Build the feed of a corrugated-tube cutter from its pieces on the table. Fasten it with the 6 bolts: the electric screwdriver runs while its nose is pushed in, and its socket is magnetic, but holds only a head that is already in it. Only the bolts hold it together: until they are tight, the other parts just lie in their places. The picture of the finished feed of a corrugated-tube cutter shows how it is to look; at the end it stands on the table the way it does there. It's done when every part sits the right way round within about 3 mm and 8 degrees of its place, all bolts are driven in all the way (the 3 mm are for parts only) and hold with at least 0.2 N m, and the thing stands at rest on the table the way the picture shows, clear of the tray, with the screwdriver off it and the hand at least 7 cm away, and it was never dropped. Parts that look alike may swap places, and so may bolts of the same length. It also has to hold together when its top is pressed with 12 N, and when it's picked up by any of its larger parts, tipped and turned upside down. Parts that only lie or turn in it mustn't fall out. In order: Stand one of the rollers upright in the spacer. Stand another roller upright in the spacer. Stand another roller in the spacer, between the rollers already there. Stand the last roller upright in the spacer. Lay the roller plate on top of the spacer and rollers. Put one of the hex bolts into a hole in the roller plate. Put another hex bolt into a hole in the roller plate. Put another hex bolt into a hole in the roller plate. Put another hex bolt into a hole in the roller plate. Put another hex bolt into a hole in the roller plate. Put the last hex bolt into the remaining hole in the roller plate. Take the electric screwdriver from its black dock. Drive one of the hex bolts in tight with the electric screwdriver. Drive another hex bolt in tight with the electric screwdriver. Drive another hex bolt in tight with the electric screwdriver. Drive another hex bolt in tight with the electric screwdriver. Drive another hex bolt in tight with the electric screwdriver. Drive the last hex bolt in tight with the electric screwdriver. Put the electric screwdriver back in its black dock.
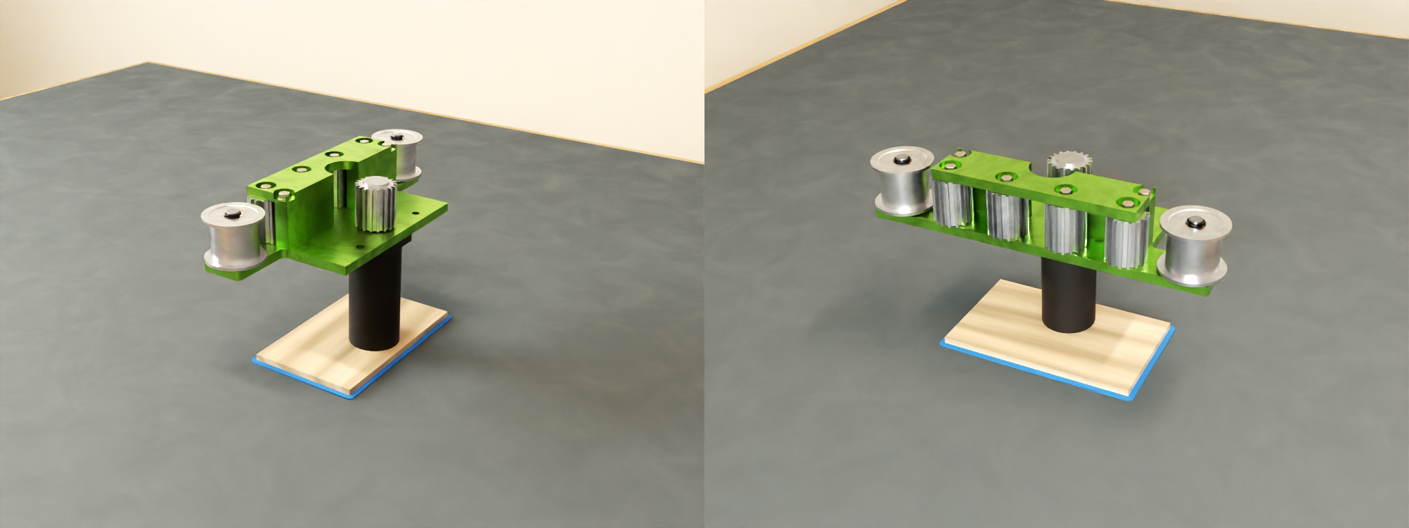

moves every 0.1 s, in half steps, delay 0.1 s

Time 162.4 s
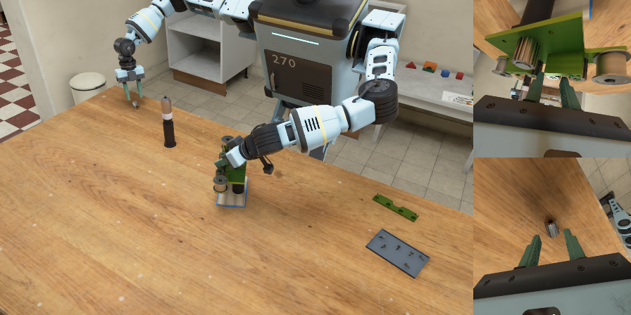C538 R396704614508599486589500546042e444611663 L492682478442568545440501420030e596622468

R505500489534500517500
R505502489533500516500
R506504490533500516500
R505506492533500516500
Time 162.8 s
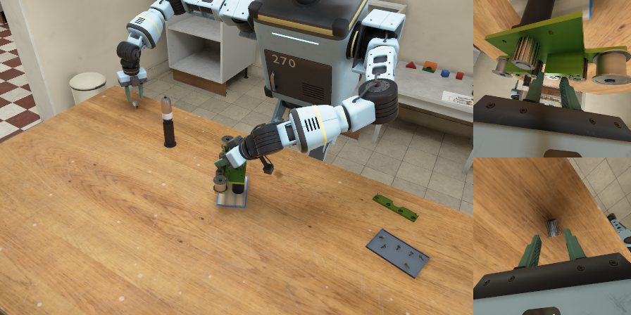C538 R397704612493599514589499546042e441614659 L492682478442568545440501420030e596622468

R505508492532500518500
R504510493533500519500
R504512493534500517500
R503514495533500516500e483538456
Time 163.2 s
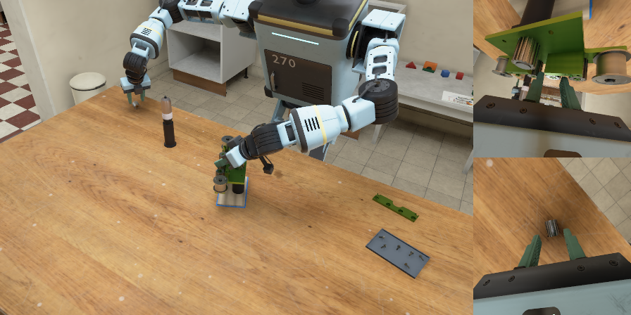C538 R398706610481591538589500546042e438622652 L492682478442568545440501420030e596622468

R501516498533500516500
R497516501528500515500
R500520504523500512500
R498518503518500509500
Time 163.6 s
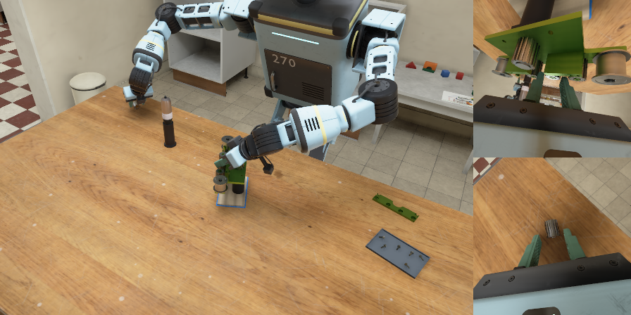C538 R398710610471578555589500545042e436630644 L492682478442568545440501420030e596622468

R498518503515500507500
R498516503510500504500
R497510505503500502500
R498506503
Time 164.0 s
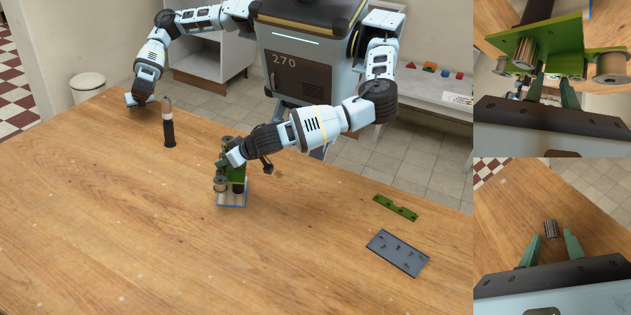C538 R397713611469573561589500545042e435633640 L492682478442568545440501420030e596622468

hold
R502502501
R500502500500500500460
R500500500500500500460
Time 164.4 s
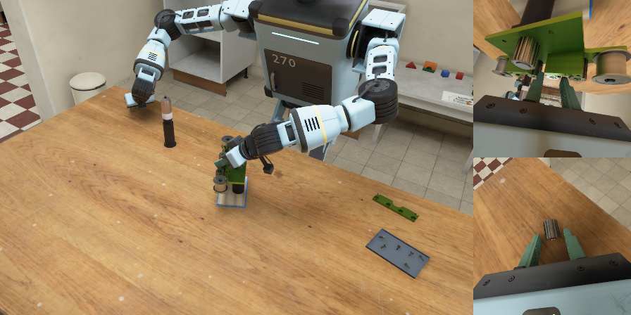C538 R397714611469573561589500545042e435633640 L492682478442568545440501420030e596622468

R500500500500500500460
R500500500500500500473
hold
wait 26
R501496498 L501498498
